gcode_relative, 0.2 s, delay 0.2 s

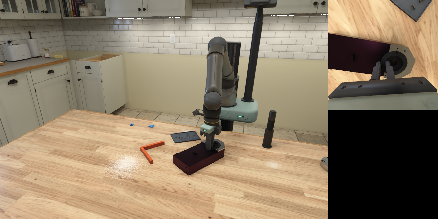R 630 -10 60, 0 0 -100, -94 34 0, 13. Base. Camera 1518 95 608, -87 -32 -38, -34 94 -2

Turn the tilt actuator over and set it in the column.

G91 G1 X0.0 Y0.1 Z-1.5 A0.0 B0.0 C0.0 S0.0
